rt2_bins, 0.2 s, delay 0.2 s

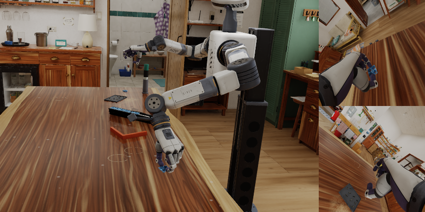R 560 -381 270, 46 -14 -88, 89 3 46, 26, tips 16 19 106, 17 76 107, 6 44 74, -10 40 66, -21 39 60. L 387 673 70, 0 1 -100, 48 -88 -1, 13, tips 17 -27 107, 17 -66 108, 6 -45 65, -10 -42 58, -22 -41 53. Base. Camera 475 1655 574, -6 -96 -28, -100 4 5

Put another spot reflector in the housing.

0 128 128 128 128 128 128 185 128 128 128 128 128 128 128 128 128 128 128 128 128 128 128 133 93 129 129 127 115 255 128 128 128 128 128 128 128 128 128 128 128 128 128 128 128 128 128 128
